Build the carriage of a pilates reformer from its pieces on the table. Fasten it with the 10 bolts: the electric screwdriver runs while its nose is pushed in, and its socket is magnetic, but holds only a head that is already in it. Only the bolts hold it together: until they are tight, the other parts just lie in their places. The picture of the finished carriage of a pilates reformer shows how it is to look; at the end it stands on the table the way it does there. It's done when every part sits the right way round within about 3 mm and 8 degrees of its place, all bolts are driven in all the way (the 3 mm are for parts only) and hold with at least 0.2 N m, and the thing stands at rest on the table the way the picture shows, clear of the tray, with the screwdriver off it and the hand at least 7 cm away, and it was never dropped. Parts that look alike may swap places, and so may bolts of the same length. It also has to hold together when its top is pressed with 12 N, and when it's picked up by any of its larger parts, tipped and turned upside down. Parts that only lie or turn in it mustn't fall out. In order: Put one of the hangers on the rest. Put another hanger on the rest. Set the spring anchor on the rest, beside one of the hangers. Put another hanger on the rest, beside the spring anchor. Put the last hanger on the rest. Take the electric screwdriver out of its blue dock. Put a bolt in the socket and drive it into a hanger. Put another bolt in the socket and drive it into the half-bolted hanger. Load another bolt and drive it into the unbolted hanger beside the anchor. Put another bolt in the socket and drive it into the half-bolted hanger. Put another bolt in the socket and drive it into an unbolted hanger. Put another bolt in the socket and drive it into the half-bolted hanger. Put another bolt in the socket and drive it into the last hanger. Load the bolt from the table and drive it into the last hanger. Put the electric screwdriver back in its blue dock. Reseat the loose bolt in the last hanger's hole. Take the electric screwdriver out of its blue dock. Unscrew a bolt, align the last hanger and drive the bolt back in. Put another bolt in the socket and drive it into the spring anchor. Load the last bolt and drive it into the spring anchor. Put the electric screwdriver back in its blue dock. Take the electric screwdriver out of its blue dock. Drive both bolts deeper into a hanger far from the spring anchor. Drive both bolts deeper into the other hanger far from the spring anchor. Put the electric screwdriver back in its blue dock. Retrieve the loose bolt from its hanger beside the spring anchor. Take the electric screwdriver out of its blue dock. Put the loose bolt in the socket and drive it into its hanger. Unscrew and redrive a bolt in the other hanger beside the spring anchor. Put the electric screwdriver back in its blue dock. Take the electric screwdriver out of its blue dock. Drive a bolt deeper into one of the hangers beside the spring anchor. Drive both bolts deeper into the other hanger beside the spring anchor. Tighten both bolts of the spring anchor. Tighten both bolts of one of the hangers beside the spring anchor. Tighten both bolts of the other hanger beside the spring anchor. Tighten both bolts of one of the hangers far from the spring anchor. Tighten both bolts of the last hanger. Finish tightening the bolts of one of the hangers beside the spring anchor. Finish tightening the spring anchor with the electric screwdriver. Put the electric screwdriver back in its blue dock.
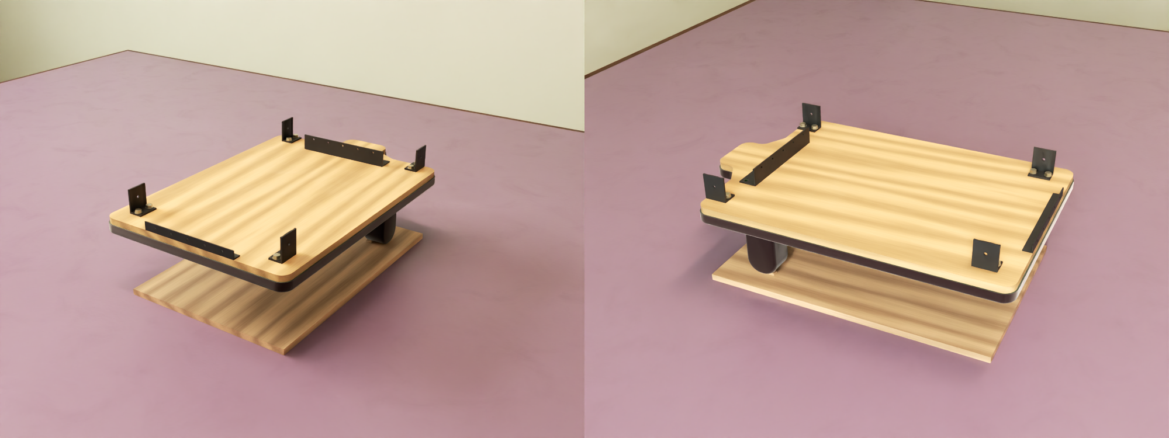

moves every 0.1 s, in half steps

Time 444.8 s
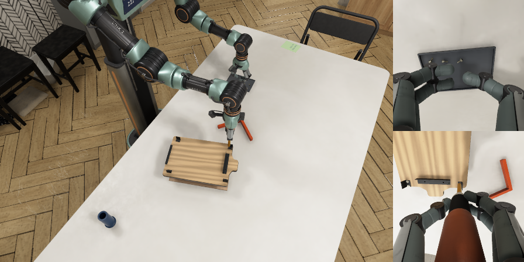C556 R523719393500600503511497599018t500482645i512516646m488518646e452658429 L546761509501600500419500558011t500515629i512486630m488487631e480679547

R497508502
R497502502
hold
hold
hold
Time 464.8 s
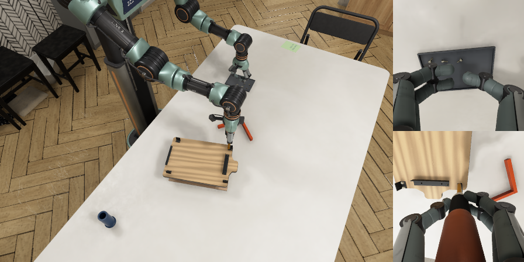C556 R523725393500600502511498599018t500482645i512516646m488518646e453657429 L546761509501600500419500558011t500515629i512486630m488487631e480679547

R494510502
hold
hold
R497504502
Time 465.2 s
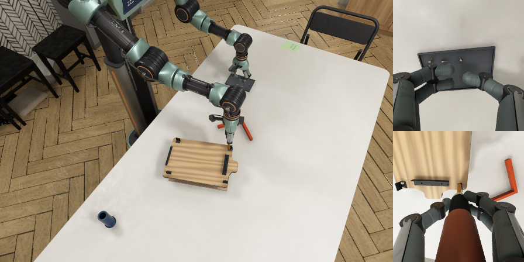C556 R523725393500600502511498599018t500482645i512516646m488518646e453658429 L546760509501600500419500558011t500515629i512486630m488487631e480679547

R497498502
R497492502
R497490502
R498490501
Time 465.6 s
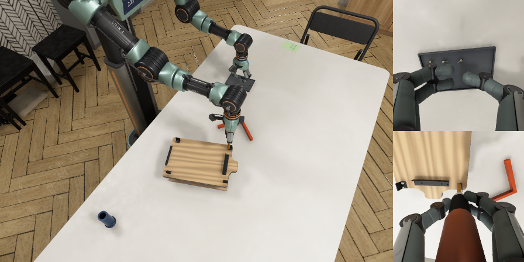C556 R523724393499600503511497599018t500482645i512516646m488518646e453658429 L546761509500600500419500558011t500515629i512486630m488487631e480679547

hold
hold
hold
hold
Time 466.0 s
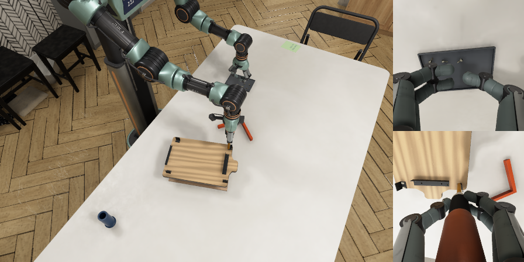C556 R523724393499600503511497599018t500482645i512516646m488518646e453658429 L546761509501600500419500558011t500515629i512486630m488487631e480679548

hold
hold
hold
hold
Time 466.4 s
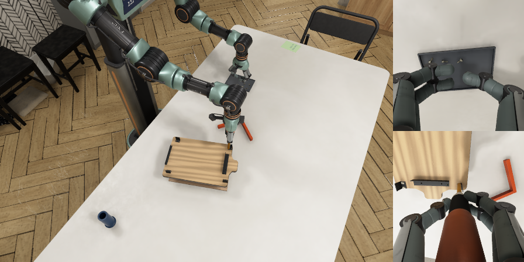C556 R523724393499600503511497599018t500482645i512516646m488518646e453658429 L546761509501600500419500558011t500515629i512486630m488487631e480679548

hold
hold
hold
hold
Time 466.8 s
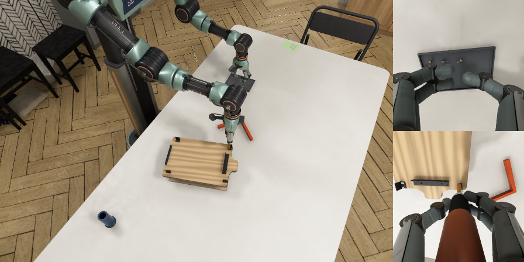C556 R523724393499600503511497599018t500482645i512516646m488518646e453658429 L546761509501600500419500558011t500515629i512486630m488487631e480679548

hold
hold
hold
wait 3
R497496502
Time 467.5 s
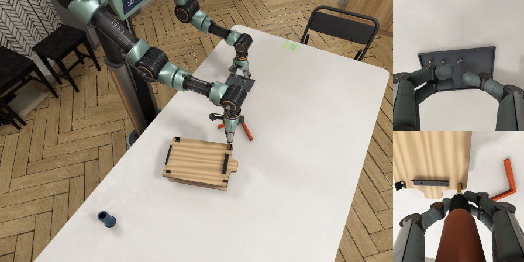C556 R523724393499600503511497599018t500482645i512516646m488518646e453658429 L546761509501600500419500558011t500515629i512486630m488487631e480679548

hold
R497494502
R497492502
hold
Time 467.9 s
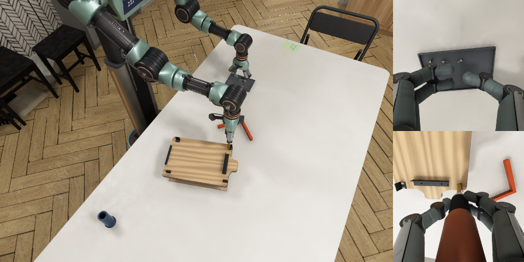C556 R523723394499600503511497599018t500482645i512516646m488518646e452658429 L546761509501600500419500558011t500515629i512486630m488487631e480679547

R498492501
R498490501
R498488501
R498488501
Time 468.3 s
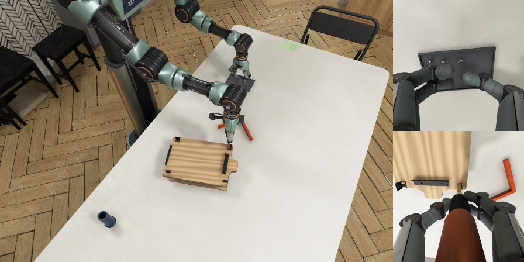C556 R523723394500600503511497599018t500482645i512516646m488518646e452658429 L546761509501600500419500558011t500515629i512486630m488487631e480679548

R497490502
R497490500
R497490500
R496490501
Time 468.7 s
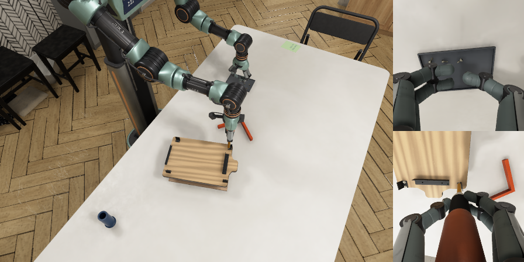C556 R523721393500600503511497599018t500482645i512516646m488518646e452658429 L546761509501600500419500558011t500515629i512486630m488487631e480679548

R497490502
R497492502
hold
hold
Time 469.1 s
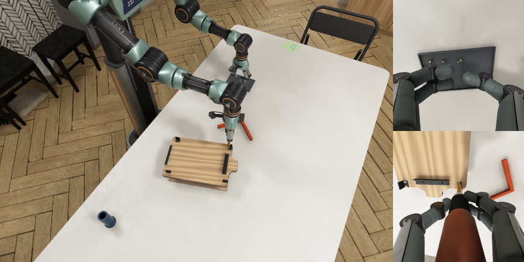C556 R523721394500600503511497599018t500482645i512516646m488518646e452658429 L546761509501600500419500558011t500515629i512486630m488487631e480679548

hold
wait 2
R498488501
R498478501
R498470501
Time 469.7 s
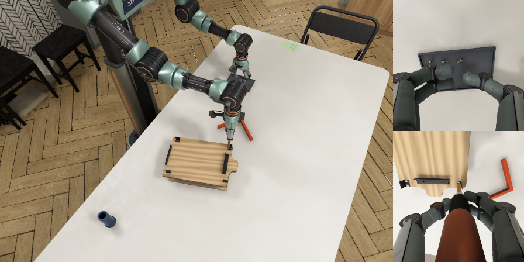C556 R523718394500600503511497599018t500482645i512516646m488518646e452658429 L546761509501600500419500558011t500515629i512486630m488487631e480679548

R496468501
R496474501
hold
R497494502
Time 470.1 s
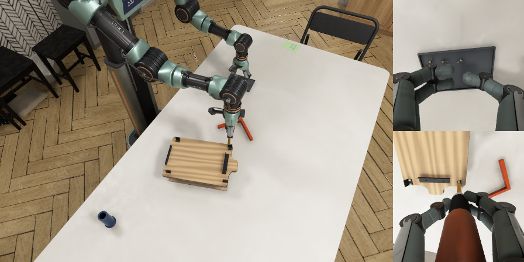C556 R523715394500600503511497599018t500482645i512516646m488518646e452658430 L546761509501600500419500558011t500515629i512486630m488487631e480679547

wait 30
Ri500477489
hold
hold
hold
hold
hold
hold
hold
hold
hold
hold
hold
hold
hold
hold
hold
hold
hold
hold
hold
hold
hold
hold
hold
hold
hold
hold
Rm500473486
hold
hold
hold
L498502501500504500500
L498514504499510498500
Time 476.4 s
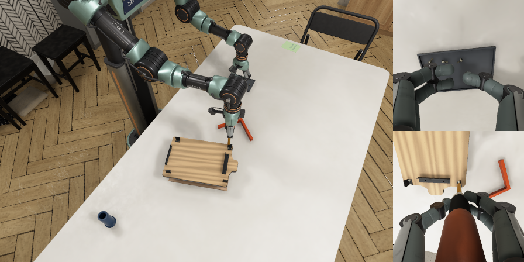C556 R523715394500600503511497599018t500482645i512516646m488518646e452659430 L546761509501600500420500560011t500515629i512486630m488487631e480679547

L496526505499516498500
L498538507500518500500
L498540504500518500500
L500532503
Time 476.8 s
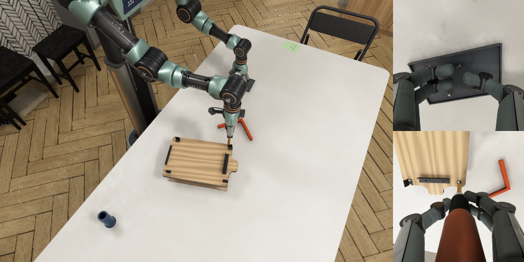C556 R523715394500600503511497599018t500482645i512516646m488518646e452659430 L546769510501600500427500569011t500515629i512486630m488487631e482678546

L497522502
L498514501
L498510501
L500506500
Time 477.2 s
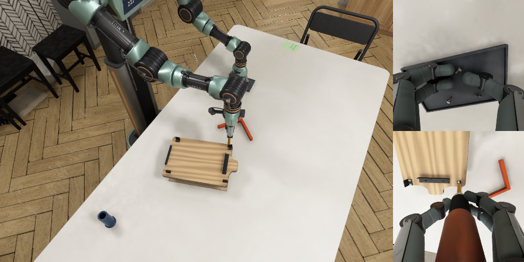C556 R523715394500600503511497599018t500482645i512516646m488518646e452659430 L546772510501600500428501569011t500515629i512486630m488487631e484678545

hold
hold
Lt500497500i500503500m500503500
Lt500495500i500504500m500505500
Li500504500
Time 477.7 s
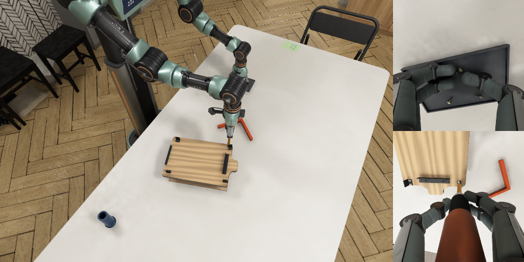C556 R523715394500600503511497599018t500482645i512516646m488518646e452658430 L546773510501600500427501569007t500512629i512488630m488489630e484678545

Lt500496500i500504500m500505500
Lt500497500i500504500m500504500
Lt500497500i500504500m500504500
Lt500497500i500504500
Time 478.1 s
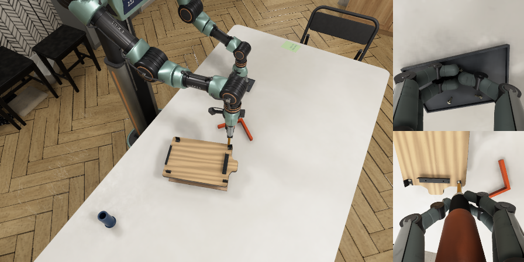C556 R523715394500600503511497599018t500482645i512516646m488518646e452659430 L546773510501600500427501569000t500508629i512493630m488494630e484678545

Lt500500499i500501500m500501500
Lt500498498i500502499m500502499
L498496501t500496497i500503498m500504498
L498492501t500496498
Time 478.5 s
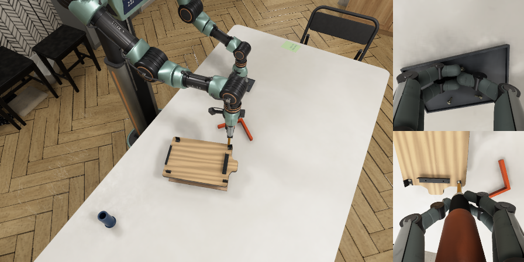C556 R523715394500600503511497599018t500482645i512516646m488518646e452659430 L546773510501600500427501569000t500506628i512495629m488496629e484678545

L498486501t500498500i500501500m500502500
L497482502t500499500m500501500
L497474502
L498470501
